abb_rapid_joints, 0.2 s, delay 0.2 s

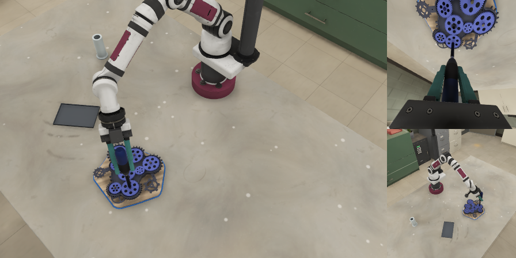R joints -2 38 87 26 49 -96, 524 118 160, 29 43 -86, -85 53 -2, 30. Camera 731 574 1024, -42 -39 -82, -68 73 0
MoveAbsJ [-1.9,38.3,87.4,25.8,48.8,-96.1], vmax, fine, tool0;
g_MoveTo 29.5;

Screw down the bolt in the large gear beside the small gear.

MoveAbsJ [-2.7,40.2,83.9,21.6,51.3,-92.3], vmax, fine, tool0;
g_MoveTo 19.6;
